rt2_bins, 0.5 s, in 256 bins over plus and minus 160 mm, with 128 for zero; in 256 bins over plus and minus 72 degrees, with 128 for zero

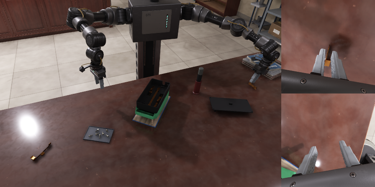R 534 -450 147, 0 0 -100, -91 -42 0, 50. L 553 611 34, 7 -34 -94, -18 92 -35, 14. Base. Camera 1580 -403 922, -75 15 -64, 19 98 0

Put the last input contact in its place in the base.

0 128 128 128 128 128 128 139 129 125 118 129 128 127 222 128 128 128
